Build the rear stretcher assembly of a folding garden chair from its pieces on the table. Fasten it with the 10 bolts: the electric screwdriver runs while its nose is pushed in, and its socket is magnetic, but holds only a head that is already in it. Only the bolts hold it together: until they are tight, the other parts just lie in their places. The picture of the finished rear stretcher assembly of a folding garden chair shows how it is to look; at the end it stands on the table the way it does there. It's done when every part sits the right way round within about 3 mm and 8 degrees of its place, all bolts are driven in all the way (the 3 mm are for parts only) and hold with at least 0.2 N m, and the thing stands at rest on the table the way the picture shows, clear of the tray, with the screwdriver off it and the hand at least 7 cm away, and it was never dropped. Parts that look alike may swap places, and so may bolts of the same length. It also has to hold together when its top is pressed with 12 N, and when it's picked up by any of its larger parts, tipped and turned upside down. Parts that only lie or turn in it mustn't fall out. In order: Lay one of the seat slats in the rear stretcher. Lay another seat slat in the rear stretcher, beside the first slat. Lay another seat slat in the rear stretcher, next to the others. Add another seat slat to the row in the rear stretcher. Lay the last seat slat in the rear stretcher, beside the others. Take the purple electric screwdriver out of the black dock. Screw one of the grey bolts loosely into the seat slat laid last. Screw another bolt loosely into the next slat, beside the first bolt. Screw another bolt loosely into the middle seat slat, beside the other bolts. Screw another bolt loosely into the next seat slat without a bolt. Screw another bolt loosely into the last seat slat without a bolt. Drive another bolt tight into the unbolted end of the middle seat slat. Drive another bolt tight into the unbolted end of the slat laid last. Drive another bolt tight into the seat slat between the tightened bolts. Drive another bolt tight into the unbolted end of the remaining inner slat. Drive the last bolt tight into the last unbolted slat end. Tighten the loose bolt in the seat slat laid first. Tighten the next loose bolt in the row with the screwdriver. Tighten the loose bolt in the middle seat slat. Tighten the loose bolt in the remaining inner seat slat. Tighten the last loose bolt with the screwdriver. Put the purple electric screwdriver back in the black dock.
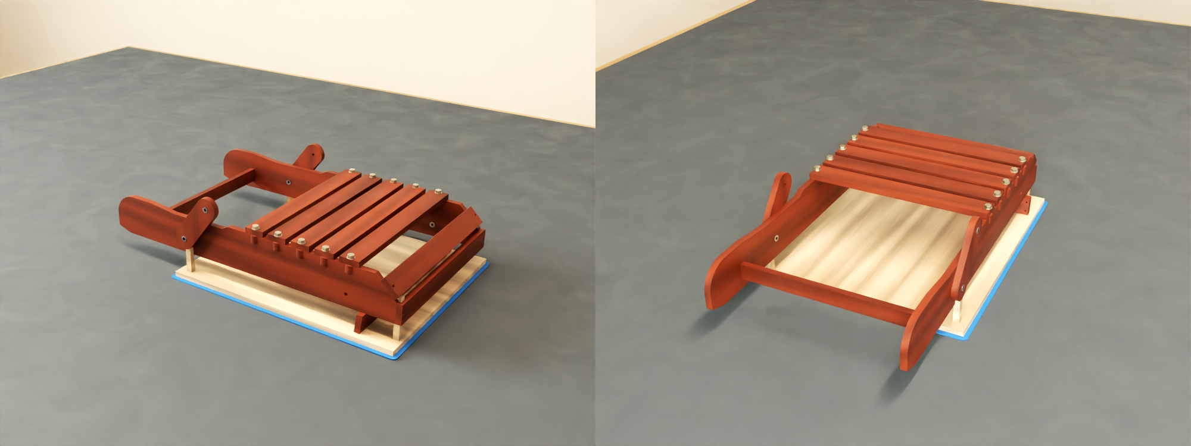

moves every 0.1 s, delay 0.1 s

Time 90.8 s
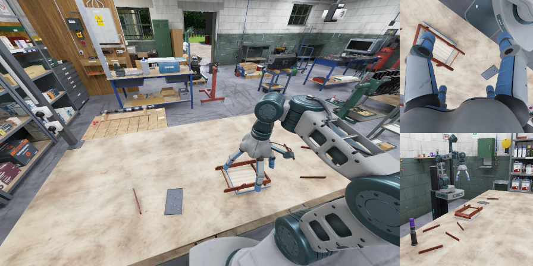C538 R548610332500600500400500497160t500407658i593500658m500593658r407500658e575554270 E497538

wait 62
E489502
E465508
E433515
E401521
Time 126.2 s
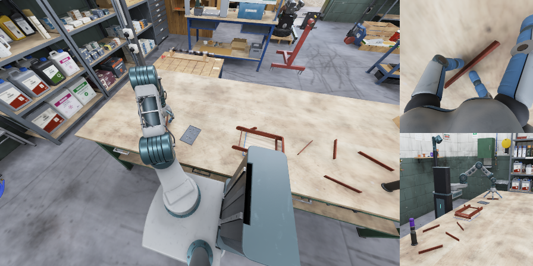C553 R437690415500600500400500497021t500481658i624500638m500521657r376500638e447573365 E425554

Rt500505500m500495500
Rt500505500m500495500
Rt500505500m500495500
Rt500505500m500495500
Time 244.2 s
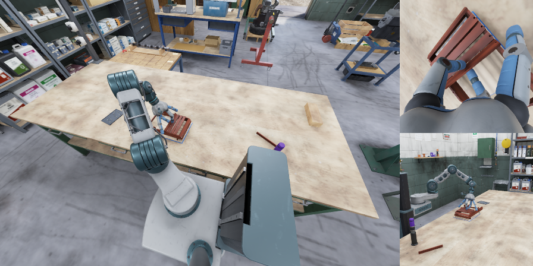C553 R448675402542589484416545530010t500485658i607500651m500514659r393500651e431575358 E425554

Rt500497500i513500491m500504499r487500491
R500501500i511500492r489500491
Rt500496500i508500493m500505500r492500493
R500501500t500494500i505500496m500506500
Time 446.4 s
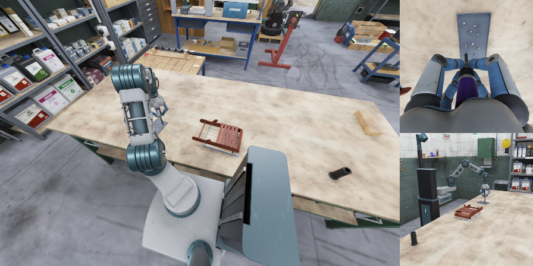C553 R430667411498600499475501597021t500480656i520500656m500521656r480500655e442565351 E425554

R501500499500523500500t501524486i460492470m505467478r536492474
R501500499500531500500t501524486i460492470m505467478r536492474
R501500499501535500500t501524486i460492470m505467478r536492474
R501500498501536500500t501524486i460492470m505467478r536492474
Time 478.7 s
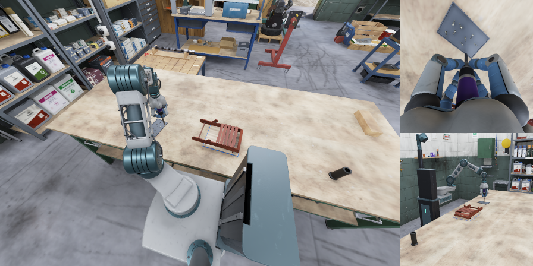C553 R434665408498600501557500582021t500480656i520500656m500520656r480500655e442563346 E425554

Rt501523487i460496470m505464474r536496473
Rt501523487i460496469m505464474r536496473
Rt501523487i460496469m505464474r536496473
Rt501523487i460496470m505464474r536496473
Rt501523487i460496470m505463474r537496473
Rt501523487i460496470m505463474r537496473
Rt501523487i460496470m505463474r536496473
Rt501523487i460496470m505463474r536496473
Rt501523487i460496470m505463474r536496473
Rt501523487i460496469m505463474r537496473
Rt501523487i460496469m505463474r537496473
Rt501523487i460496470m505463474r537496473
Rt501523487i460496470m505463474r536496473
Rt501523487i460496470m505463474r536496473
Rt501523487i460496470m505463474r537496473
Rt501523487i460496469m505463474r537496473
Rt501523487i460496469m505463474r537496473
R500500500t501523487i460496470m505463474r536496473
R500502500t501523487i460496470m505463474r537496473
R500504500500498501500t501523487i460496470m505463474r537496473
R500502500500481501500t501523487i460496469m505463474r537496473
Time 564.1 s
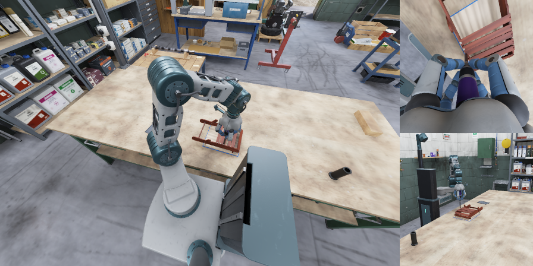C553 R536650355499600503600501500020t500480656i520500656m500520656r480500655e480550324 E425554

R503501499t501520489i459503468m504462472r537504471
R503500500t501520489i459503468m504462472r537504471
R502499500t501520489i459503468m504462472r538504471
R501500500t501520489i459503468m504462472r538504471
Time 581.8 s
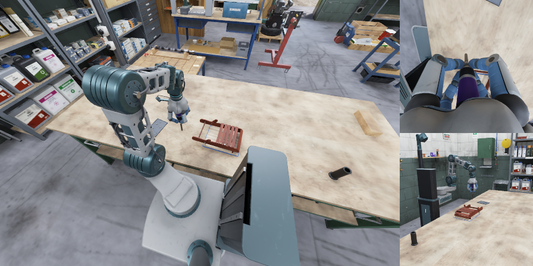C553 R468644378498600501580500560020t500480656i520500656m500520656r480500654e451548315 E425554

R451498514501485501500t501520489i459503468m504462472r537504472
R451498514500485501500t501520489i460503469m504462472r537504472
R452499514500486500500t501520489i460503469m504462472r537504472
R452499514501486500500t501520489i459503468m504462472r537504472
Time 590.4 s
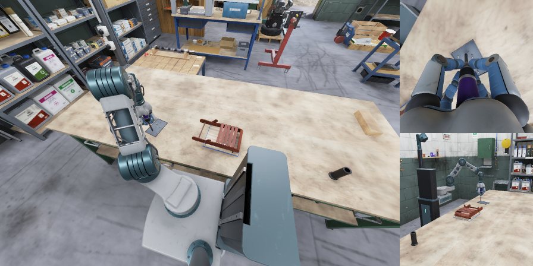C553 R414667395498600500527500596020t500481656i520500656m500520656r480500655e433561338 E425554

R501502500t501520489i459504468m504462472r537504472
R499501501500501501500t501520489i459504469m504462473r537504473
R496500502500504501500t501520489i460504469m504462473r537504473
R494500503500509500500t501520489i459504468m504462473r537504473
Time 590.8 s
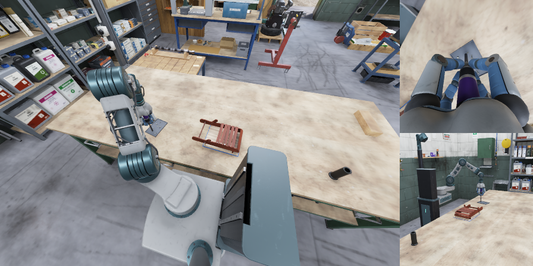C553 R414668395497600500527501596020t500481656i520500656m500520656r480500655e433561338 E425554

R492499503500514500500t501520489i459504468m504462473r537504473
R492499504501516500500t501520489i459504468m504462473r537504473
R492499505501516500500t501520489i459504468m504462472r537504472
R492499504500512500500t501520489i459504468m504462472r537504472
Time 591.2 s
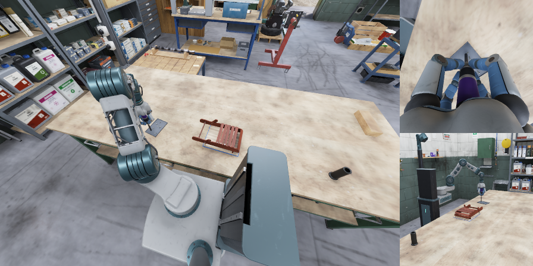C553 R411668396498600501544500590020t500481656i520500656m500520656r480500655e431562339 E425554

R493499503500507500500t501520489i459504469m504462473r537504473
R495499502t501520489i459504469m504462473r537504473
R498497501t501520489i459504468m504462473r537504473
R500496500t501520489i459504468m504462473r537504473
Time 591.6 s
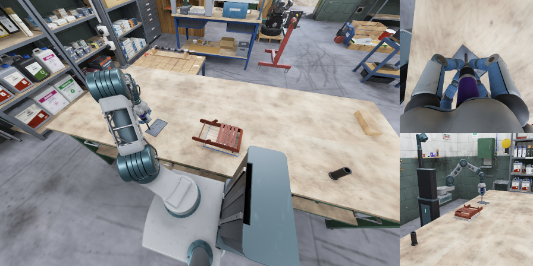C553 R408668398498600501555500584020t500481656i520500656m500520656r480500655e429563340 E425554

R502496500t501520489i459504468m504462473r537504473
R503497499t501520489i459504468m504462473r537504473
R505497498t501520489i459504468m504462473r537504473
R506498496t501520489i459504468m504462473r537504473
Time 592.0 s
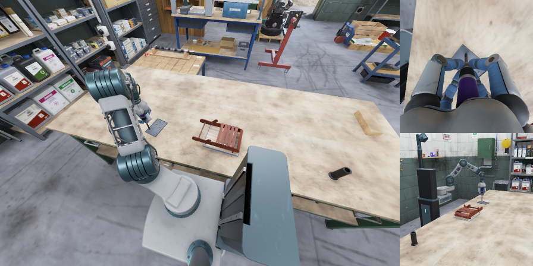C553 R408666398498600501555500584020t500481656i520500656m500520656r480500655e430563339 E425554

R505499496t501520489i459504468m504462473r537504473
Rt501520489i459504468m504462473r537504473
R501499499t501520489i459504468m504462473r537504473
R501499499500501500500t501520489i459504468m504462473r537504473
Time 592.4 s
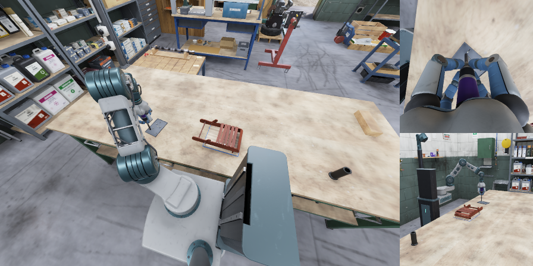C553 R410666397498600502555500584020t500481656i520500656m500520656r480500655e431562338 E425554

Rt501520489i459504468m504462473r537504473
R500499500t501520489i459504468m504462473r537504473
Rt501520489i459504468m504462473r537504473
Rt501520489i459504468m504462473r537504473
Rt501520489i459504468m504462473r537504473
Rt501520489i459504468m504462473r537504473
Rt501520489i459504468m504462473r537504473
Rt501520489i459504468m504462473r537504473
Rt501520489i459504468m504462473r537504473
Rt501520489i459504468m504462473r537504473
Rt501520489i459504468m504462473r537504473
Rt501520489i459504468m504462473r537504473
Rt501520489i459504468m504462473r537504473
Rt501520489i459504468m504462473r537504473
Rt501520489i459504468m504462473r537504473
Rt501520489i459504468m504462473r537504473
Rt501520489i459504468m504462473r537504473
Rt501520489i459504468m504462473r537504473
Rt501520489i459504468m504462473r537504473
Rt501520489i459504468m504462473r537504473
Rt501520489i459504468m504462473r537504473
Rt501520489i459504468m504462473r537504473
Rt501520489i459504468m504462473r537504473
Rt501520489i459504468m504462473r537504473
Rt501520489i459504468m504462473r537504473
Rt501520489i459504468m504462473r537504473
Rt501520489i459504468m504462473r537504473
Rt501520489i459504468m504462473r537504473
Rt501520489i459504468m504462473r537504473
Rt501520489i459504468m504462473r537504473
Rt501520489i459504468m504462473r537504473
Rt501520489i459504468m504462473r537504473
Rt501520489i459504468m504462473r537504473
R500500500t501520489i459504468m504462473r537504473
R500502501t501520489i459504468m504462473r537504473
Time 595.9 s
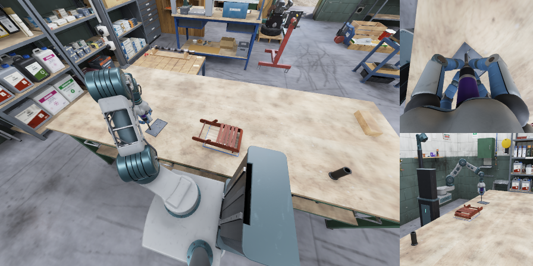C553 R410666396498600502555500583020t500481656i520500656m500520656r480500655e431562338 E425554

R500503501t501520489i459504468m504462473r537504473
R500502500t501520489i459504468m504462473r537504473
R499501500t501520489i459504468m504462473r537504473
R497500501t501520489i459504468m504462473r537504473
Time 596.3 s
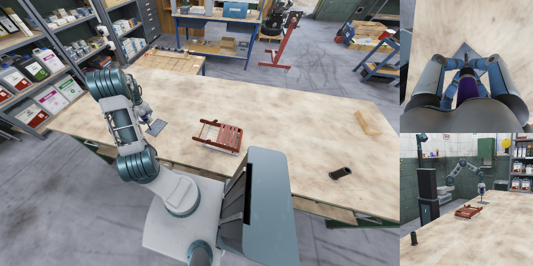C553 R410667397498600501555500583020t500481656i520500656m500520656r480500655e431562339 E425554

R495499502t501520489i459504468m504462473r537504473
R496498502t501520489i459504468m504462473r537504473
R497497501t501520489i459504468m504462473r537504473
R498496501t501520489i459504468m504462473r537504473
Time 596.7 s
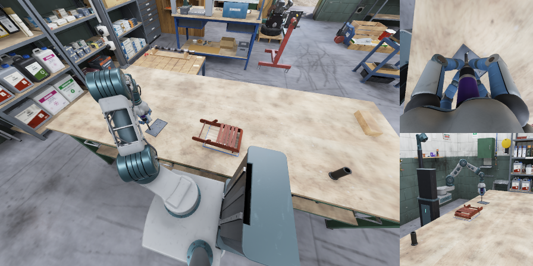C553 R409668397498600501555500583020t500481656i520500656m500520656r480500655e430563339 E425554

R497496501t501520489i459504468m504462473r537504473
R497496502t501520489i459504468m504462473r537504473
R497497502t501520489i459504468m504462473r537504473
R498497502t501520489i459504468m504462473r537504473
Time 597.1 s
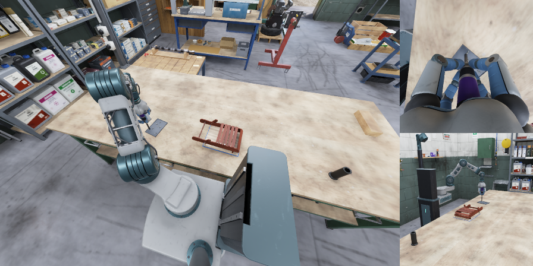C553 R408666398498600501555500583020t500481656i520500656m500520656r480500654e429563339 E425554

R498497501t501520489i459504468m504462473r537504473
R497498501t501520489i459504468m504462473r537504473
R497499501t501520489i459504468m504462473r537504473
R497499501t501520489i459504468m504462473r537504473
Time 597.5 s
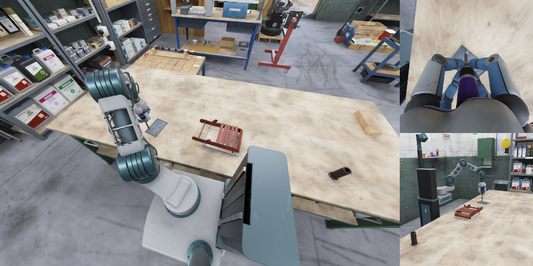C553 R407665399498600501555500583020t500481656i520500656m500520656r480500655e429563339 E425554

R497499502t501520489i459504468m504462473r537504473
R497500502t501520489i459504468m504462473r537504473
Rt501520489i459504468m504462473r537504473
Rt501520489i459504468m504462473r537504473
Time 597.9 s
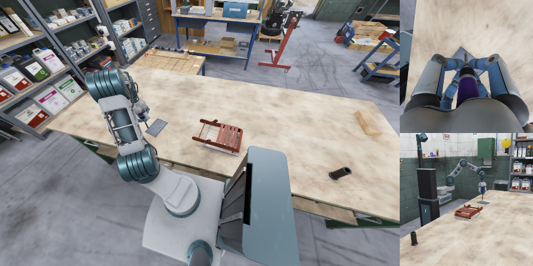C553 R405665399498600502555500583020t500481656i520500656m500520656r480500655e429564340 E425554

R500499500t501520489i459504468m504462473r537504473
R500498500t501520489i459504468m504462473r537504473
R501497500t501520489i459504468m504462473r537504473
R502496500t501520489i459504468m504462473r537504473
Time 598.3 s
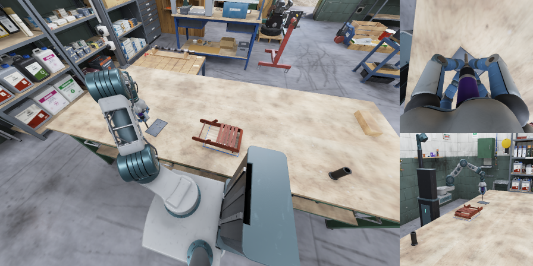C553 R405665399498600501555500583020t500480656i520500656m500520656r480500655e429564340 E425554

R504495500t501520489i459504468m504462473r537504473
R505495500t501520489i459504468m504462473r537504473
Rt501520489i459504468m504462473r537504473
Rt501520489i459504468m504462473r537504473
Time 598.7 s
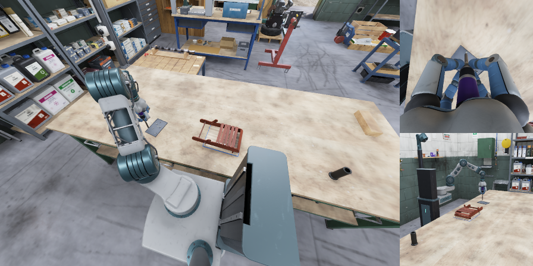C553 R407663399498600502555500583020t500480656i520500656m500520656r480500655e430563339 E425554

R500499500t501520489i459504468m504462473r537504473
Rt501520489i459504468m504462473r537504473
Rt501520489i459504468m504462473r537504473
Rt501520489i459504468m504462473r537504473
Rt501520489i459504468m504462473r537504473
Rt501520489i459504468m504462473r537504473
Rt501520489i459504468m504462473r537504473
Rt501520489i459504468m504462473r537504473
Rt501520489i459504468m504462473r537504473
Rt501520489i459504468m504462473r537504473
Rt501520489i459504468m504462473r537504473
Rt501520489i459504468m504462473r537504473
Rt501520489i459504468m504462473r537504473
Rt501520489i459504468m504462473r537504473
Rt501520489i459504468m504462473r537504473
Rt501520489i459504468m504462473r537504473
Rt501520489i459504468m504462473r537504473
Rt501520489i459504468m504462473r537504473
Rt501520489i459504468m504462473r537504473
Rt501520489i459504468m504462473r537504473
Rt501520489i459504468m504462473r537504473
Rt501520489i459504468m504462473r537504473
Rt501520489i459504468m504462473r537504473
Rt501520489i459504468m504462473r537504473
Rt501520489i459504468m504462473r537504473
Rt501520489i459504468m504462473r537504473
Rt501520489i459504468m504462473r537504473
Rt501520489i459504468m504462473r537504473
Rt501520489i459504468m504462473r537504473
Rt501520489i459504468m504462473r537504473
Rt501520489i459504468m504462473r537504473
Rt501520489i459504468m504462473r537504473
Rt501520489i459504468m504462473r537504473
Rt501520489i459504468m504462473r537504473
Rt501520489i459504468m504462473r537504473
Rt501520489i459504468m504462473r537504473
Rt501520489i459504468m504462473r537504473
Rt501520489i459504468m504462473r537504473
Rt501520489i459504468m504462473r537504473
Rt501520489i459504468m504462473r537504473
Rt501520489i459504468m504462473r537504473
Rt501520489i459504468m504462473r537504473
Rt501520489i459504468m504462473r537504473
Rt501520489i459504468m504462473r537504473
R498500500t501520489i459504468m504462473r537504473
R496502500t501520489i459504468m504462473r537504473
R494502501t501520489i459504468m504462473r537504473
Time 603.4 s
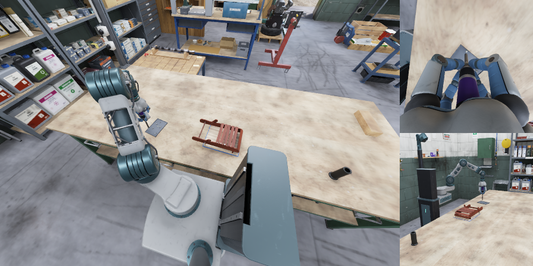C553 R407663399498600502555500583020t500480656i520500656m500520656r480500655e429563339 E425554

R494500501t501520489i459504468m504462473r537504473
Rt501520489i459504468m504462473r537504473
R499500500t501520489i459504468m504462473r537504473
Rt501520489i459504468m504462473r537504473
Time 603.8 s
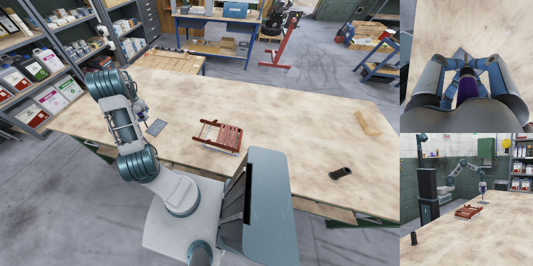C553 R405664400498600501555500583020t500480656i520500656m500520656r480500655e428564340 E425554

Rt501520489i459504468m504462473r537504473
Rt501520489i459504468m504462473r537504473
Rt501520489i459504468m504462473r537504473
Rt501520489i459504468m504462473r537504473
Rt501520489i459504468m504462473r537504473
Rt501520489i459504468m504462473r537504473
Rt501520489i459504468m504462473r537504473
R501499499t501520489i459504468m504462473r537504473
Rt501520489i459504468m504462473r537504473
R501500499t501520489i459504468m504462473r537504473
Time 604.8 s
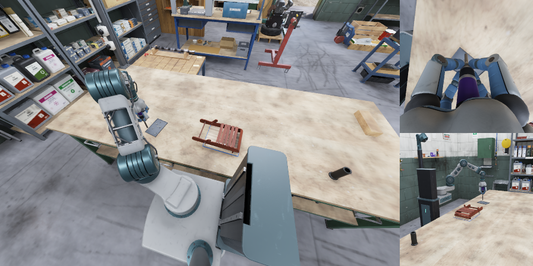C553 R405664400498600502555500583020t500480656i520500656m500520656r480500655e428564340 E425554

Rt501520489i459504468m504462473r537504473
Rt501520489i459504468m504462473r537504473
Rt501520489i459504468m504462473r537504473
Rt501520489i459504468m504462473r537504473
Rt501520489i459504468m504462473r537504473
Rt501520489i459504468m504462473r537504473
Rt501520489i459504468m504462473r537504473
Rt501520489i459504468m504462473r537504473
Rt501520489i459504468m504462473r537504473
R499499500t501520489i459504468m504462473r537504473
Rt501520489i459504468m504462473r537504473
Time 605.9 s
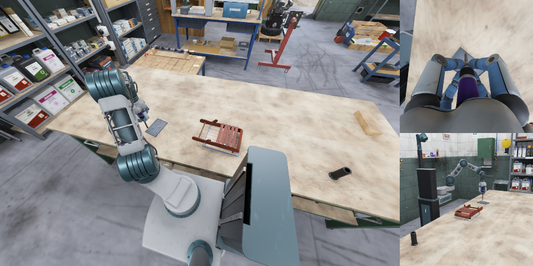C553 R405665400498600502555500583020t500480656i520500656m500520656r480500655e428564340 E425554

Rt501520489i459504468m504462473r537504473
Rt501520489i459504468m504462473r537504473
Rt501520489i459504468m504462473r537504473
Rt501520489i459504468m504462473r537504473
Rt501520489i459504468m504462473r537504473
Rt501520489i459504468m504462473r537504473
Rt501520489i459504468m504462473r537504473
Rt501520489i459504468m504462473r537504473
Rt501520489i459504468m504462473r537504473
Rt501520489i459504468m504462473r537504473
Rt501520489i459504468m504462473r537504473
Rt501520489i459504468m504462473r537504473
Rt501520489i459504468m504462473r537504473
Rt501520489i459504468m504462473r537504473
Rt501520489i459504468m504462473r537504473
Rt501520489i459504468m504462473r537504473
Rt501520489i459504468m504462473r537504473
R501501500t501520489i459504468m504462473r537504473
R501504500500499500500t501520489i459504468m504462473r537504473
R501502500500485500500t501520489i459504468m504462473r537504473e499503500
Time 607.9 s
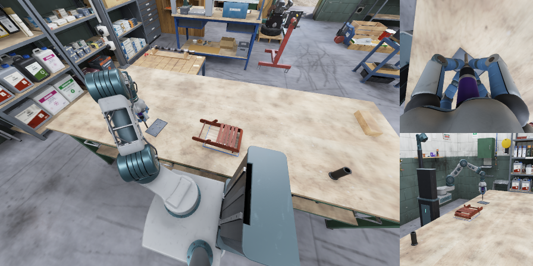C553 R405665400498600502555500583020t500480656i520500656m500520656r480500655e428564340 E425554

R501500499500464500500t501520489i460504469m504462473r537504473
R500500499500451500500t501520489i460504469m504462473r537504473
R500500501500450500500t501520489i459504468m504462473r537504473
R500500501500479500500t501520489i459503467m504462473r537504473
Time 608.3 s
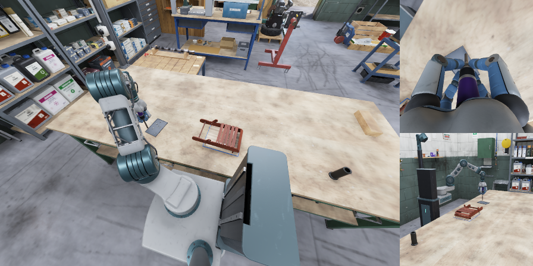C553 R405665400497600501514500599020t500481656i520500656m500520656r480500655e429564341 E425554

R499500499500520500500t501520489i459504468m504462473r537504473
R499499499500545500500t501520489i459504468m504462473r537504473
R499498499500551500500t501520489i459504468m504462473r537504473
R500499500500537500500t501520489i459504468m504462473r537504473
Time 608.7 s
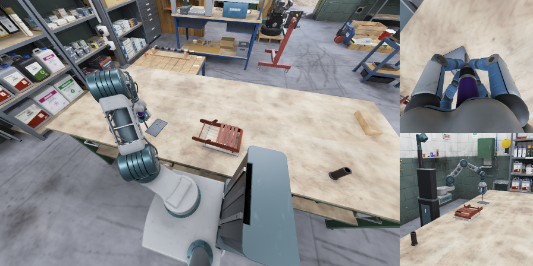C553 R405665399497600501525500597020t500480656i520500656m500520656r480500655e428564340 E425554

R500500500t501520489i459504468m504462473r537504473
R501500500500503500500t501520489i459504468m504462473r537504473
Rt501520489i459504468m504462473r537504473
Rt501520489i459504468m504462473r537504473
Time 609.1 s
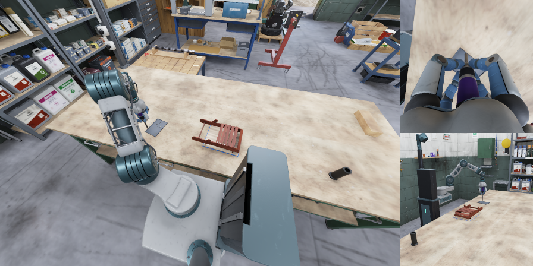C553 R405666399498600501555500583020t500480656i520500656m500520656r480500655e428565340 E425554

Rt501520489i459504468m504462473r537504473
Rt501520489i459504468m504462473r537504473
Rt501520489i459504468m504462473r537504473
Rt501520489i459504468m504462473r537504473
Rt501520489i459504468m504462473r537504473
R500499500t501520489i459504468m504462473r537504473
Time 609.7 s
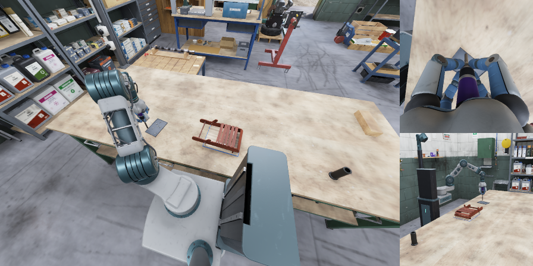C553 R405666399498600501555500583020t500480656i520500656m500520656r480500655e428564340 E425554

R500495500t501520489i459504468m504462473r537504473
R500490500t501520489i459503468m504462473r537504473
R500484500500501500500t501520489i459503468m504462473r537504473
R501479500500503500500t501520489i459503468m504462473r537504473
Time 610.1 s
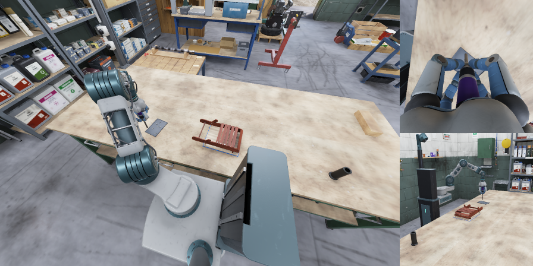C553 R405663399498600501555500583020t500480656i520500656m500520656r480500655e428564339 E425554

R502473500500505500500t501520489i459503468m504462473r537504473
R503467499500506500500t501520489i459503468m504462473r537504473
R507466498500508500500t501520489i459503468m504462473r537504473
R511469496500509500500t501520489i459503468m504462473r537504473
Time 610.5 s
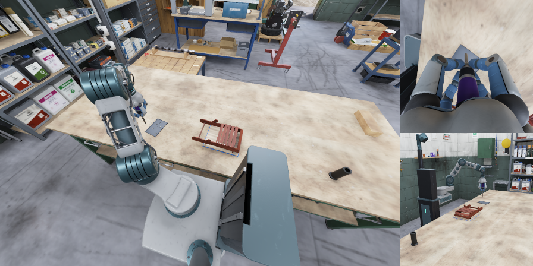C553 R406651399498600502561500579020t500480656i520500656m500520656r480500655e430560335 E425554

R517475494500510500500t501520489i459503468m504462473r537504473
R523481491499510499500t501520489i459503468m504462473r537504473
R529488490499511499500t501520489i459503468m504462473r537504473
R535494488500512500500t501520489i459503468m504462473r537504473
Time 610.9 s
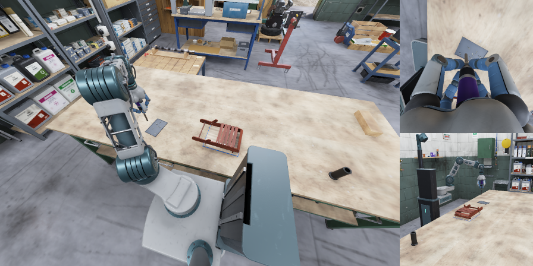C553 R414641396498600502572500569020t500480656i520500656m500520656r480500655e434556329 E425554

R542497486500513500500t501520489i459503468m504462473r537504473
R547498484500513500500t501520489i459503468m504462473r537504473
R549499483500514500500t501520489i459503468m504462473r537504473
R549499483500514500500t501520489i459503468m504462474r537504473
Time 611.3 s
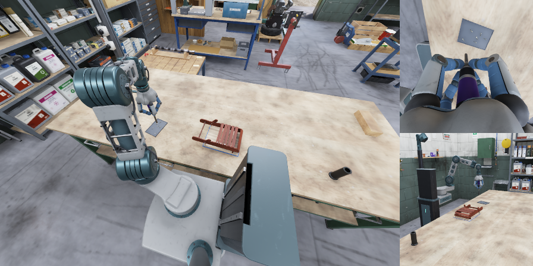C553 R432641390498600503584500554020t500481656i520500656m500520656r480500655e440552321 E425554

R550498483499514499500t501520489i459503468m504462474r537504473
R550498484499514499500t501520489i459503468m504462473r537504473
R550499484499515500500t501520489i459503468m504462473r537504473
R550500484500515500500t501520489i459503468m504462473r537504473
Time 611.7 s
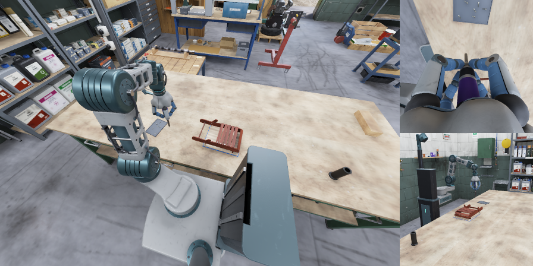C553 R453640382499600503594500534020t500481656i520500656m500520656r480500655e446549314 E425554

R550499483500515499500t501520489i459503468m504462473r537504473
R550499482499515499500t501520489i459503468m504462473r537504473
R549499482499515500500t501520489i459503468m504462473r537504473
R549499483500515500500t501520489i459503468m504462473r537504473
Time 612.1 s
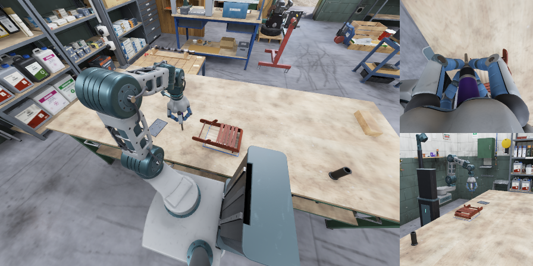C553 R475640374499600503599500512020t500481656i520500656m500520656r480500655e449548311 E425554

R549498484500515499500t501520489i459503468m504462473r537504473
R549497486499514499500t501520489i459503468m504462473r537504473
R550498485499514500500t501520489i459503467m504462473r537504473
R550500483500514500500t501520489i459503467m504462473r537504473
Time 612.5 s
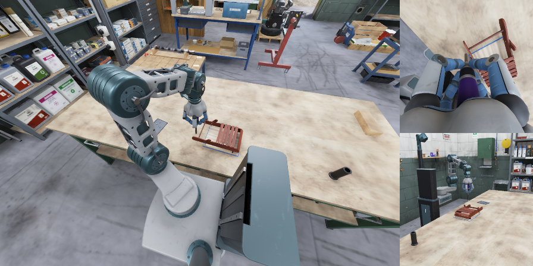C553 R496640367500600503600501491020t500481656i520500656m500520656r480500655e454548312 E425554

R549500482500513499500t501520489i459503468m504462473r536504473
R548499482500512499500t501520489i459503468m504462473r536504473
R548499483500511500500t501520489i459503468m504462473r536504473
R548499484500511500500t501520489i459503467m504462473r536504473
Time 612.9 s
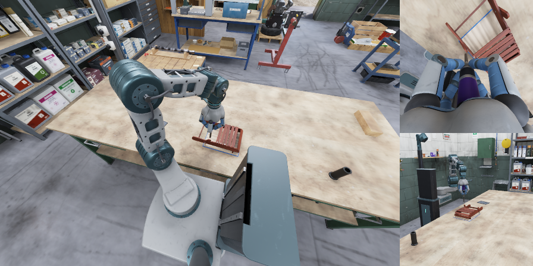C553 R517640359500600503596501472020t500481656i520500656m500520656r480500654e462548317 E425554

R545499486499510499500t501520489i459503467m504462473r536504473
R540500488499509499500t501520489i459503467m504462473r536504473
R534503490500508499500t501520489i459503467m504462473r536504473
R528505491500507499500t501520488i459503467m504462472r536504473
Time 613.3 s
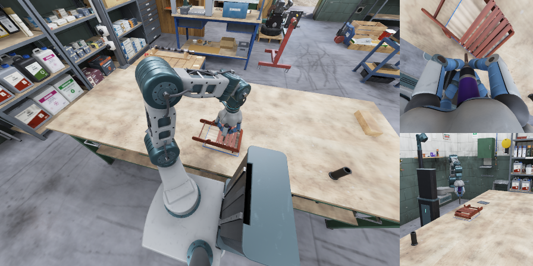C553 R535640353501600502591500458020t500481656i520500656m500520656r480500654e474549321 E425554

R519508494500505500500t501520488i459503467m504462472r536504473
R511511497500503500500t501520489i459503467m504462472r536504473
R505511499t501520489i459503467m504462472r536504473
R501508499t501520489i459503467m504462472r536504473
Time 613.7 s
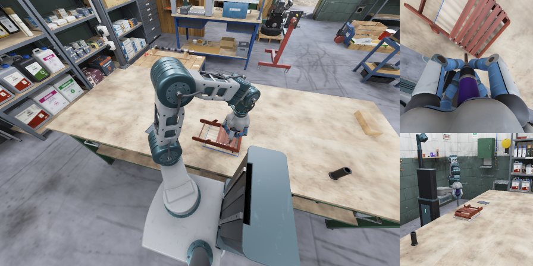C553 R543645351500600502588501452020t500481655i520500656m500520656r480500654e481550324 E425554

R500504499t501520489i459503467m504462472r536504473
R500501500t501520489i459503467m504462472r536504473
Rt501520489i459503467m504462472r536504473
Rt501520489i459503467m504462472r536504473
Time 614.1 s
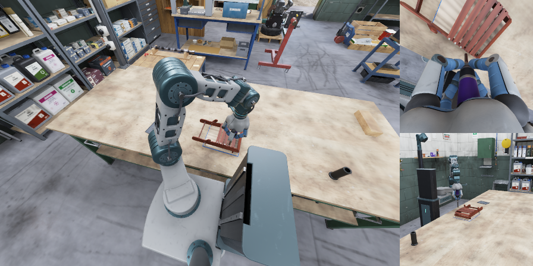C553 R543647351501600502588500452020t500481655i520500656m500520656r480500654e483550324 E425554

Rt501520489i459503467m504462472r536504473
Rt501520489i459503467m504462472r536504473
Rt501520489i459503467m504462472r536504473
Rt501520489i459503467m504462472r536504473
Rt501520489i459503467m504462472r536504473
Rt501520489i459503467m504462472r536504473
Rt501520489i459503467m504462472r536504473
